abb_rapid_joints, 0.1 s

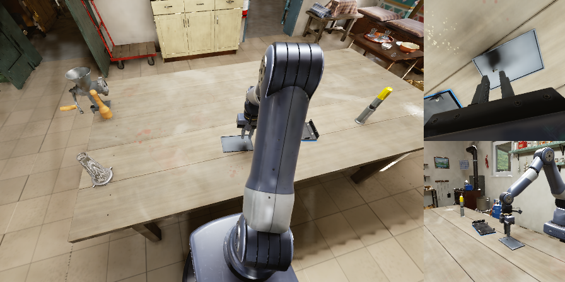R joints 21 43 86 1 52 -5, 494 -159 51, -2 3 -100, 30 96 2, 23. Torso joints 430. Base. Camera 14 134 689, 60 -16 -78, -25 -97 0
MoveAbsJ [20.8,43.2,86.1,1.4,52.3,-4.5], vmax, fine, tool0;
g_MoveTo 22.7;
Set_torso [430.0];
Set_base [0.0,0.0,0.0];

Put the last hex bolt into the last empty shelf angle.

MoveAbsJ [23.2,45.1,82.9,6.3,58.1,-2.7], vmax, fine, tool0;
Set_base [0.0,-0.2,0.0];
